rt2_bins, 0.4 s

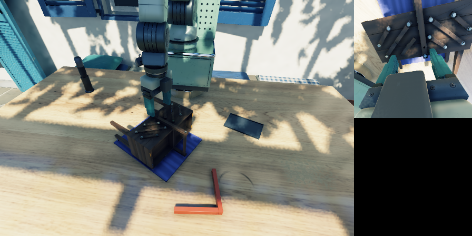R 369 -59 150, 0 0 -100, 87 -48 0, 73. Camera 816 61 502, -74 -9 -66, -14 99 1

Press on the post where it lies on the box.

0 128 127 119 128 128 128 57
